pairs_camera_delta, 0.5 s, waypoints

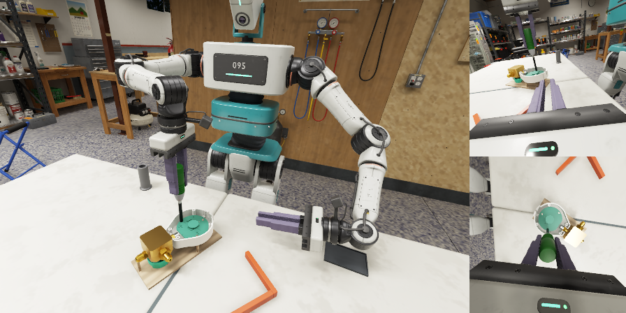R -156 81 607, -4 89 46, -34 42 -84, 33. L 78 181 636, -93 -6 35, 34 -42 84, 14. Base. Camera 540, 4 -89 -45

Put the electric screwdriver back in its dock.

R: position x=-6 y=-43 z=-13 rotation rx=+0.2 ry=+0.2 rz=-0.3 grip=-33 | L: position x=+0 y=+0 z=+0 | base forward=+0 left=+0 turn_left=+0.0
